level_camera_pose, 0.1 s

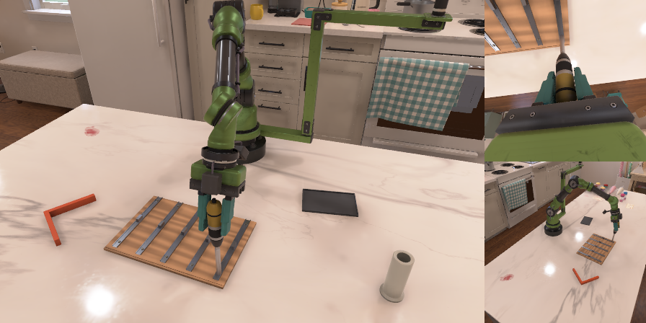R -58 475 509, -10 94 -32, 96 0 -29, 35. Camera 632, 0 54 84, 100 1 0
R486619377490594468596500471035

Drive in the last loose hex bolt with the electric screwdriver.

R486619380487592463596501471000
